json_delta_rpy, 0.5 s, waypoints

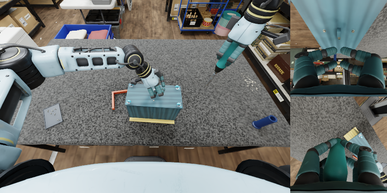R 455 -285 1158, 2 0 -100, -71 70 -2, 6, tips 22 -11 128, 19 12 129, -19 4 126, -19 -8 127. L 437 -77 989, -5 -55 -83, 100 -7 -1, 5, tips 19 11 109, 19 -11 109, -19 -11 109, -19 11 109. Base. Head 0 58. Camera 123 -1 1439, 53 0 -85, 0 -100 0

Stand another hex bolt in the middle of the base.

{"right": {"position": {"x": -0.2, "y": -0.4, "z": 1.1}, "grip": 0.00, "thumb": {"thumb_x": -4.1, "thumb_y": 19.1, "thumb_z": -10.3}, "index": {"index_x": 0.0, "index_y": -31.9, "index_z": -21.5}, "middle": {"middle_x": 0.0, "middle_y": -23.8, "middle_z": -16.8}, "ring": {"ring_x": 0.0, "ring_y": 26.7, "ring_z": -18.2}}, "left": {"position": {"x": -1.2, "y": -16.4, "z": 1.1}, "rotation": {"roll": 25.2, "pitch": -1.7, "yaw": -0.5}, "grip": 0.07, "thumb": {"thumb_x": 0.0, "thumb_y": 0.1, "thumb_z": 0.0}, "index": {"index_x": 0.0, "index_y": -1.0, "index_z": 0.0}, "middle": {"middle_x": 0.0, "middle_y": -1.0, "middle_z": 0.0}, "ring": {"ring_x": 0.0, "ring_y": 1.4, "ring_z": 0.0}}}
